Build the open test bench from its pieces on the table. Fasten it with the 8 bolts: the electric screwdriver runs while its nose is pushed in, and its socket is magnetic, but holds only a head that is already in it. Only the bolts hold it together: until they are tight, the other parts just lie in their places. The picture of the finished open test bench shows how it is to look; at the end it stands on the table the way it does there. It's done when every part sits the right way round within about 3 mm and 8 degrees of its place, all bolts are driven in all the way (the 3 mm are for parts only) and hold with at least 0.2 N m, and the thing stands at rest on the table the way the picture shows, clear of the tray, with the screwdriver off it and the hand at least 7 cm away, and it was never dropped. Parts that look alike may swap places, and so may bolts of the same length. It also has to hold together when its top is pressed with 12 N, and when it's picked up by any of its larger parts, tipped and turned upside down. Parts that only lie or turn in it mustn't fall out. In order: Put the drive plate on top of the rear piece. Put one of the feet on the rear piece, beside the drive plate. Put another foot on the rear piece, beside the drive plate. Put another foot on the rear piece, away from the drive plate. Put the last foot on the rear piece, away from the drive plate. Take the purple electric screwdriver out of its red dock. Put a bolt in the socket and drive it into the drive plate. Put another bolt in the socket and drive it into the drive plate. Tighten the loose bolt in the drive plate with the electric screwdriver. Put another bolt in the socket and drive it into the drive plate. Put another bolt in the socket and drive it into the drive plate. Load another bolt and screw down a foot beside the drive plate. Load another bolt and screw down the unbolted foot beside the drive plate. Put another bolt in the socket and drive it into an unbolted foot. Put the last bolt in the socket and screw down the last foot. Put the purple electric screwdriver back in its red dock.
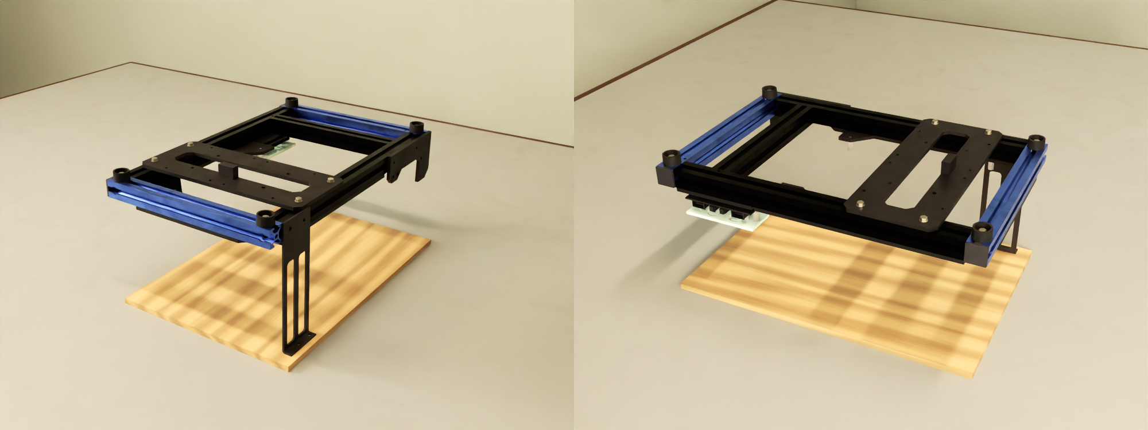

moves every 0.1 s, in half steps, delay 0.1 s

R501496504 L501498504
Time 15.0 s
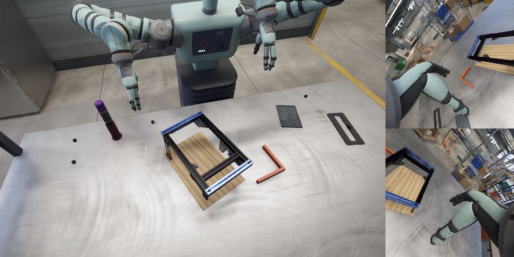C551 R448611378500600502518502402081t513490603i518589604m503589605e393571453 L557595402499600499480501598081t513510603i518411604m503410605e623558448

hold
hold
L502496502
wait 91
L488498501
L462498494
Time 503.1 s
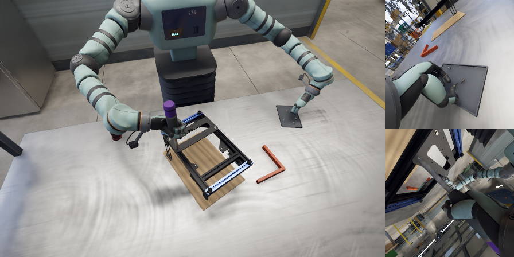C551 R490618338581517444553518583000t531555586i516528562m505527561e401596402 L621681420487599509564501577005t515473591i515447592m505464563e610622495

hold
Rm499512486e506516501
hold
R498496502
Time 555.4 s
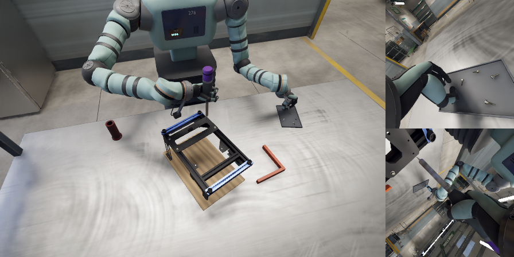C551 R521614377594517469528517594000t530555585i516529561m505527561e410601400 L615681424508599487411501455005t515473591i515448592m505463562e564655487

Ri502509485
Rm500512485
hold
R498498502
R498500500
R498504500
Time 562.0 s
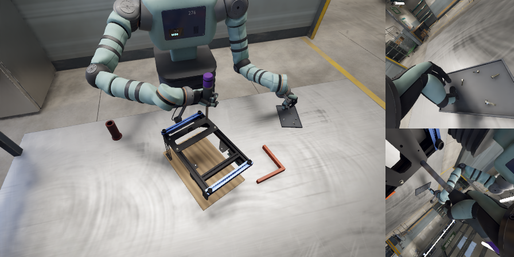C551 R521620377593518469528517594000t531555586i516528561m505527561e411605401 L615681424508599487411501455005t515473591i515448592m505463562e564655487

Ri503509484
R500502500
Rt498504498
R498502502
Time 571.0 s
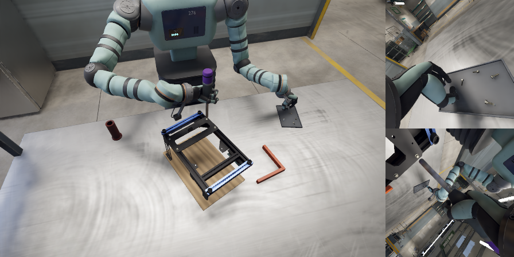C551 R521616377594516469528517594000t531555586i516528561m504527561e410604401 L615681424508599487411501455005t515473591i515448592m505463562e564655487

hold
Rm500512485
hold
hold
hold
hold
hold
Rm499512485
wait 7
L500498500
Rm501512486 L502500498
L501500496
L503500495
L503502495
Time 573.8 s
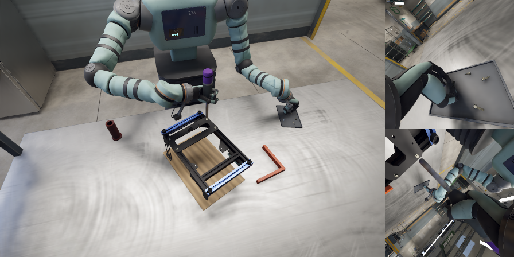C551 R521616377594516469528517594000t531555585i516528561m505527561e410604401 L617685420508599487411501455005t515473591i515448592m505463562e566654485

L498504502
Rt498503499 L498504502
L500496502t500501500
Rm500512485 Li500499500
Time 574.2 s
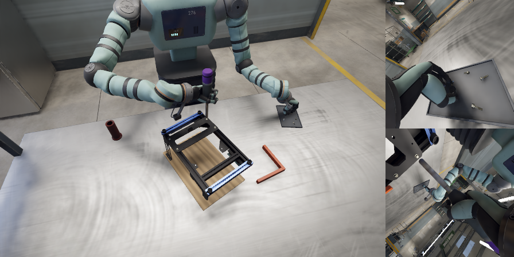C551 R521616377594516469528517594000t531555585i516528562m504527561e410604401 L617686420508599487411501455005t515473590i515448591m505463562e567654485

hold
hold
hold
hold
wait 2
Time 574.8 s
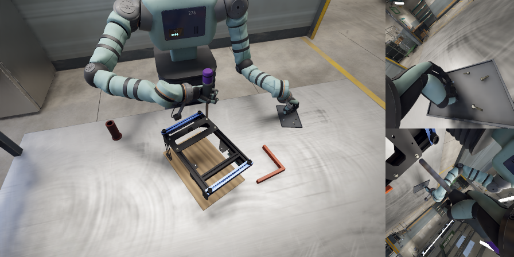C551 R521616377594516469528517594000t531555585i516528562m504527561e410604401 L617686420508599487411501455006t515474590i515447591m505463562e567654485

Rt497504498
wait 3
Lt500498500i500501500
Rm501512485 L498498500t500499500
L500500500t500496499i500503499m500500499
L500502502t501495498i501505498m500500497
Lt501495498i501505498
L501500504t500496499m500500497
Rm500512484 Lt500497499i500503499m500500497
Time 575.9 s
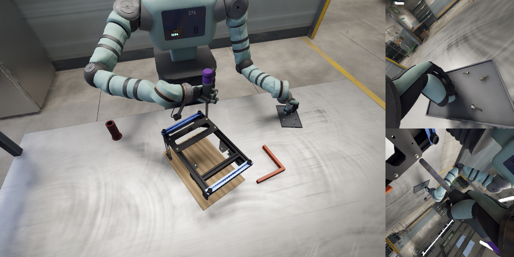C551 R521616377594516469528517594000t531555585i516529562m505527561e410604401 L617686420508599487411501455000t516469588i516452590m505463560e567654485

L501498504
Lt500498500i500502500m500500497
Rm499512485
Lt500497500i500502500m500500498
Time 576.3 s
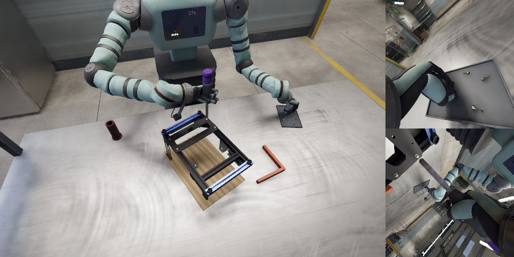C551 R521616377594516469528517594000t531555585i516528561m505527561e410604401 L617686420508599487411501455000t516466588i516454589m505463556e567654485

Li501503499m500500498
Lt500496499
Li501504499m500499498
Li500504499
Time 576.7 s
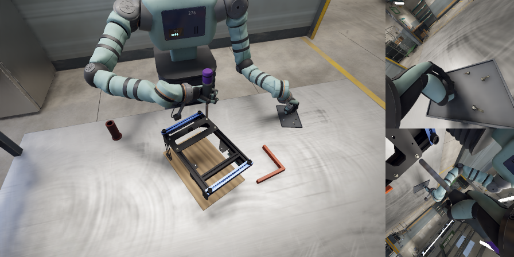C551 R521616377594516469528517594000t531555585i516528561m504527561e410604401 L617686420508599487411501455000t516466589i516454590m506463554e567654485

hold
hold
hold
Ri501509484m500512485
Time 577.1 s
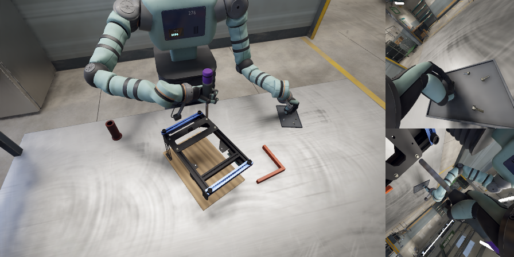C551 R521616377594516469528517594000t531555585i516528561m504527561e410604401 L617686420508599487411501455000t515466589i516455590m506462553e567654485

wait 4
L500494502t500497499i500503499
Ri502509484 L500482502t500498499i500502499
Rm501512485 L500478502
L498486502t500498499m500500501
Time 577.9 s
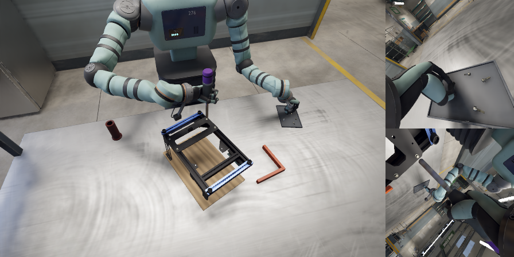C551 R521616377594516469528517594000t530555585i516529562m504527561e410604401 L618685420508599487411501455000t515466589i516455591m506462553e567654484

hold
Lm500501502
Rm500512485 Lt500498500
hold
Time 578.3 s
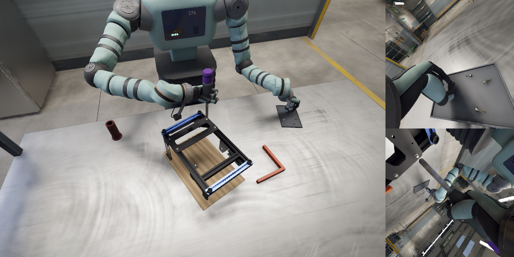C551 R521616377594516469528517594000t530555585i516529561m505527561e410604401 L618683420508599487411501455000t515466589i516455591m506462554e566654484

Lm500500501
L498494500i500502499
R497492503 L494490499498504498500t500499499m500500501
R496488501 L489488496497510497500
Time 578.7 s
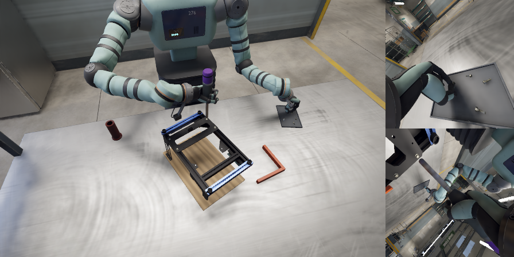C551 R521616377594516469528517594000t530555585i516529561m505527561e410604401 L618683420508599487411501455000t515465590i516454591m506463555e566654484

R497484503 L486486493495516497500
R497480503 L484484491495524495500
R492476502502502498500m499512485 L482482492492528494500
R488476503505502497500 L479482490492530494500m500500501e527494537
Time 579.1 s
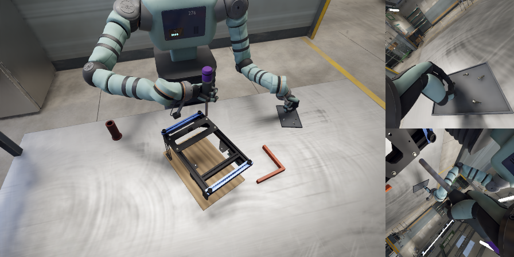C551 R521614376594516469529517594000t530555585i516529561m505527561e410602401 L615681418509598483406503466000t515466589i516455591m506463555e567655488

R484476503509504494500i502509484 L474482485491530496500
R480478502510506492500 L469480482491530496500
R475482499512506489500m500512485 L467478481491530496500
R471484500515508486500 L465478479491530496500
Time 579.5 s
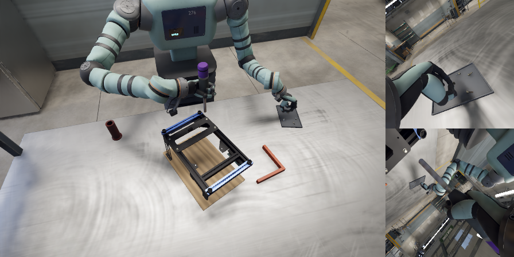C551 R517609376593513466532510594000t530555585i516528562m504527561e406603402 L609677415508596475401506488000t515466589i516455591m506463556e572654495

R469486501515508486500 L458478479489530498500e524490517
R470488503515508484500 L455476475489530498500
R472490502515508484500 L451476474489530498500
R472492502515508486500 L449476473489530498500
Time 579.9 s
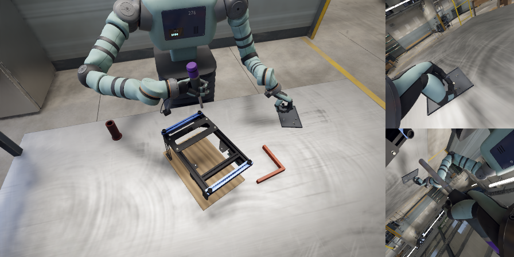C551 R511607376592507462538495592000t530555585i516528561m504527561e400609407 L601673410504594467401508511000t515466589i516455591m506463556e576652499

R471494500515508486500 L446474471489530498500
R471496500515510486500i503509484 L442474472490532500500e520490496
R472496502515510486500m501512485 L439474473490532500500
R472496504515508484500 L435472476490530500500
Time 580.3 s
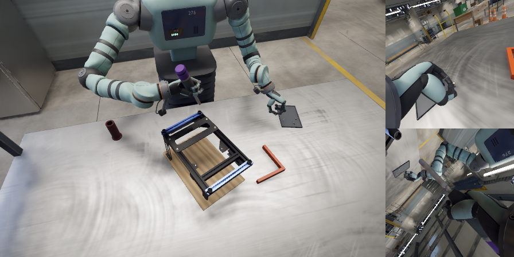C551 R504607375590502456543480588000t530555585i516528561m504527561e395616413 L588668403497591459406511533000t515466589i516455591m506463556e579650499

R472498502515508484500 L434474478490528502500e512494489
R471500500515508486500t498505498 L432474480490528502500
R474500502515508486500 L431476485490530502500
R474502502517508486500i502509484 L430478489491528504500
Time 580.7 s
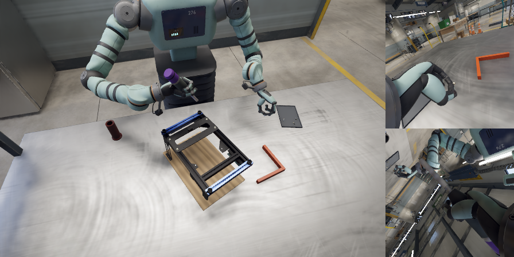C551 R498607375587498451545467583000t531555585i517528561m505527561e392623420 L575663398489589455414514549000t515466589i516455591m506463556e581649497

R472504502517510486500 L431478493491528504500e508496490
R472504502515510484500m499512485 L430478497491528504500
R474504502515508484500 L429480502493526504500
R474506502515508486500t498504497 L428482506493526504500e502500491
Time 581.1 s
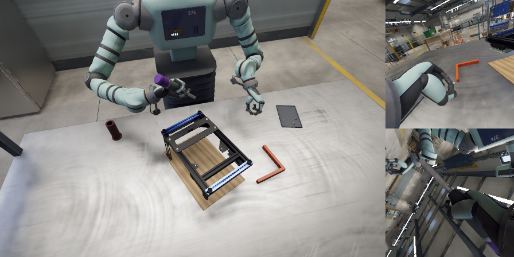C551 R491609375583494444546450573000t531555586i517528561m505527561e390630428 L557658396475585453428517567000t515466589i516455591m506463556e582649495

R472508502515510486500 L428482508493524504500
R474510502515510486500 L428480508493522504500
R474510502515508486500i501509484 L429482512495516503500e479508488
R472512502515508486500 L428484518497508503500
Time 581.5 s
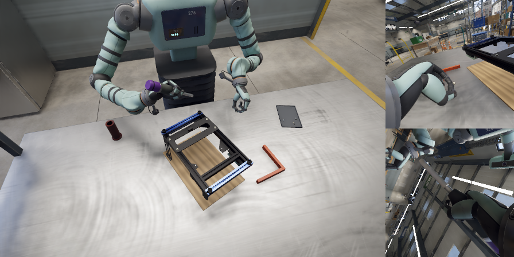C551 R485612375578492438544437564000t531555585i517528561m504527561e390637437 L541655397465582454441519578000t515466589i516455591m506463556e580650493

R472514502515510486500 L427486521498504502500
R472514502515510486500 L426486519e446520486
R472516502515510486500t497504498 L428486516
R476520501515508486500 L427486514
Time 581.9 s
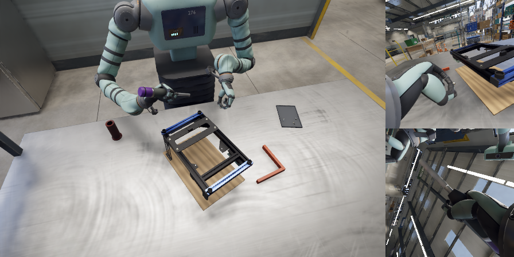C551 R478616375573491432540425553000t531555585i516528561m504527561e390642446 L525652401462580454444520580000t515466589i516455591m506463556e569654491

R480520502514508489500 L427486512t501499500e443512476
R485518505512508489500 L426488508e461504462
R494516508510506492500 L431488505
R502512510507504494500 L441486501e451500474
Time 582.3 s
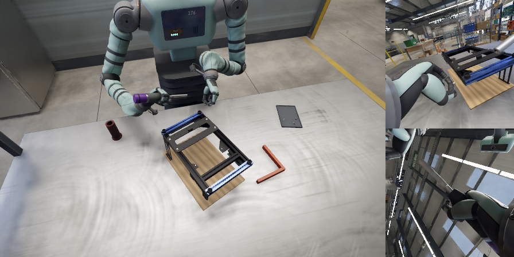C551 R473622376568492427535416542000t530555585i516529561m504527561e393647455 L508649403463580454443520580000t515466589i516455591m506463556e557657486

R508508510503502497500 L454486498
R512504510502502500500 L468488495
R512502508m501512485 L480490494
R510498508i502509484 L491492496
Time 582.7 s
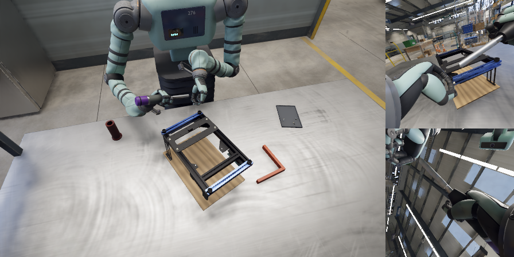C551 R474624377566492425533414538000t530555585i516529561m504527561e396649458 L497647402462581454444519580000t516466590i516455591m506463556e548657482

Rt498503498 L498494498
R503496503
hold
hold
L500498502
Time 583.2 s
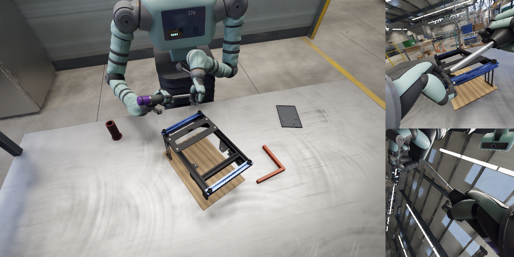C551 R475625378566492425533414538000t531555585i516528561m505527561e396650459 L496647401462580454444519580000t516466590i516455591m506463556e546657480

Rm500512485
hold
hold
hold
hold
Rm499512486
hold
hold
hold
hold
Rm500512485
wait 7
Rm501512485
hold
hold
hold
Rm500512485 Lt499498499
hold
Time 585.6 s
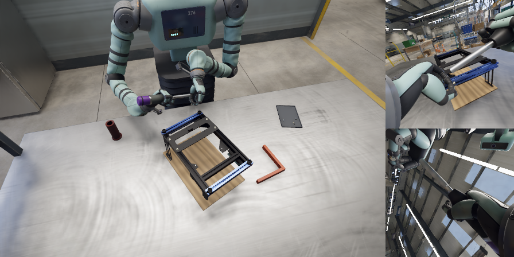C551 R475625378566492425533414538000t531555585i516529561m505527561e396650459 L496647401462580454444519580000t516466590i516455591m506463556e546657480

Ri503509484
hold
hold
hold
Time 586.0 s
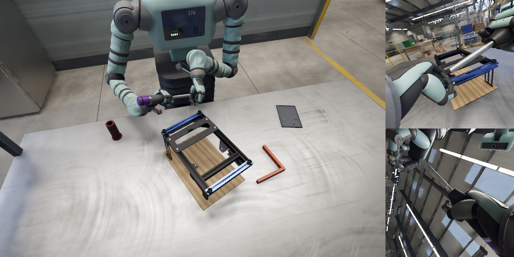C551 R475625378566492425533414538000t531555585i517528561m505527561e396650459 L496647401462580454444519580000t515465589i516455591m506463556e546657480

hold
R502504498496498499500i502509484
R500518492486494493500m499512485
R499528488479490488500
R499530486477490487500
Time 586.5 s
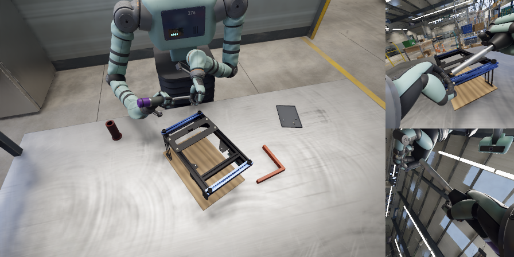C551 R475627377567486427530415543000t531555585i517528561m505527561e398650457 L496647401462580454444519580000t515465589i516455591m506463556e546657480

R499522488481494490500
Lt501499499
R502498502i501509484
Rm500512485
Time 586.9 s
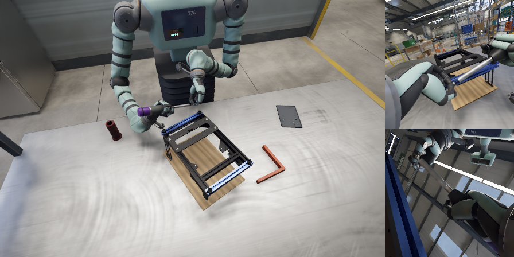C551 R475632374569472433521419555000t531555585i517528561m504527561e404651452 L496647401462581454444519580000t515465589i516455591m506463556e546657480

hold
hold
Li500501500
hold
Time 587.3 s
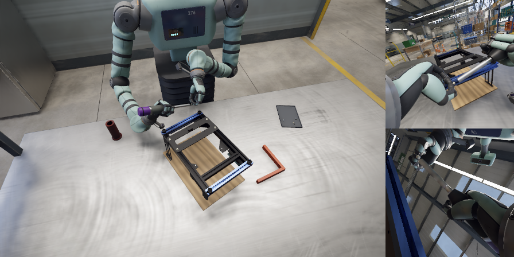C551 R475632374569472433521419555000t531555585i516528561m504527561e404651452 L496647401462580454444519580000t515466589i516455591m506463556e546657480

hold
Rm501512485
hold
hold
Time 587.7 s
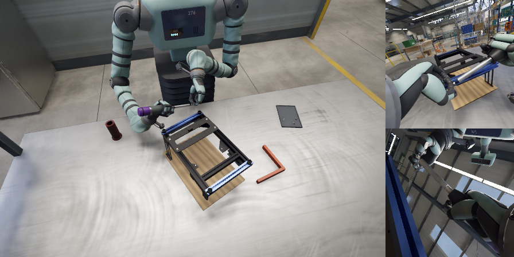C551 R475632374569472433521419555000t531555585i516528561m505527561e404651452 L496647401462580454444519580000t515466589i516455591m506463556e546657480

hold
Ri502509484
Rm500512485
Rt498504498
hold
Li500502499
Lt500499500
hold
Lt500498500
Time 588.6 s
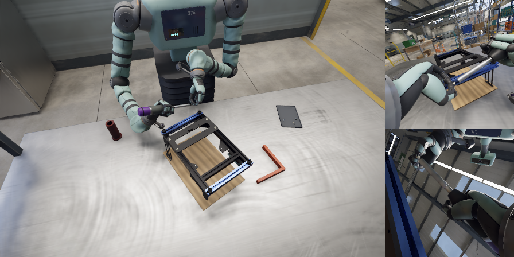C551 R475632374569472433521419555000t531555585i516528561m505527561e404651452 L496647401462580454444519580000t515466589i516455591m506463556e546657480

hold
R505496505 Lt500498499
R510498506
R510498508
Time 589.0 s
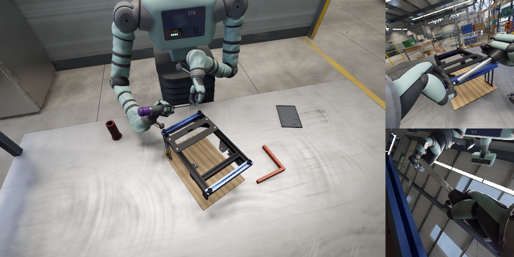C551 R475632374569472433521419555000t531555585i516528561m505527561e404651452 L496647401462580454444519580000t515466590i516455591m506463556e546657480

R508498506
R505498505
Rm499512485
R503496503
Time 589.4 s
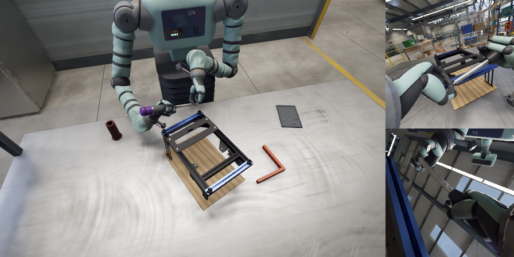C551 R477632375569472433521419555000t531555585i516528561m505527561e405651452 L496647401462580454444519580000t515466590i516455591m506463556e546657480

R505496503
Rm500512485
R503496503
R501494504495498497500
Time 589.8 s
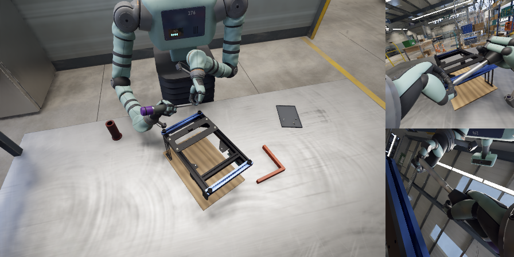C551 R477632375569472433521419555000t531555585i516528561m504527561e405651452 L496647401462580454444519580000t515465590i516455591m506463556e546657480

R501492506486494493500
R503490505482492492500
R503490505482494492500
R502494502496498499500
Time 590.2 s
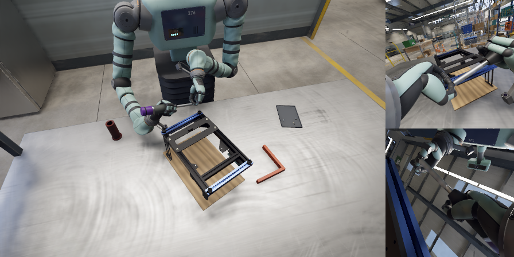C551 R477631376570463438515424563000t531555585i516528561m504527561e407651449 L496647401462580454444519580000t515466590i516455591m506463556e546657480

R502500500514504509500
R500504498526510515500m501512485
R500506498528512516500
R500506500526510515500
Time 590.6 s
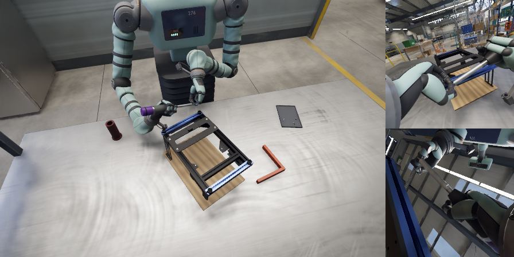C551 R477632376570467436517422560000t531555585i516528561m504527561e405651451 L496647401462580454444519580000t515466590i516455591m506463556e546657481

R500504500521508514500
hold
R500496502498500500500m500512485
R501492504490496494500
